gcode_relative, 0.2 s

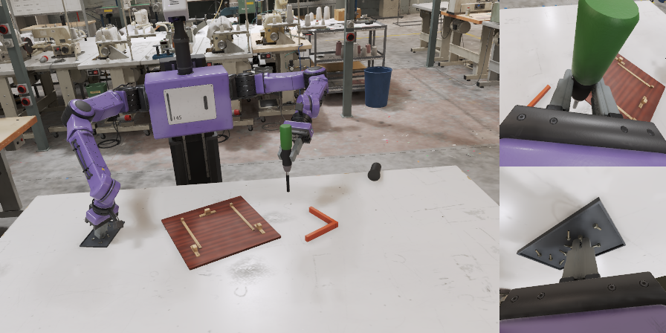R 542 -372 780, -29 -30 -91, 71 -70 0, 2. L 630 260 1003, 66 -56 -50, -64 -76 0, 31. Base. Camera 1825 -63 1562, -89 15 -43, 20 98 -7

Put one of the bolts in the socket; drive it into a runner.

T1 G91 G1 X-0.2 Y-0.2 Z8.0 A0.0 B0.0 C0.0 S0.0
T2 G91 G1 X0.0 Y0.0 Z0.0 A0.0 B0.0 C0.0 S0.0
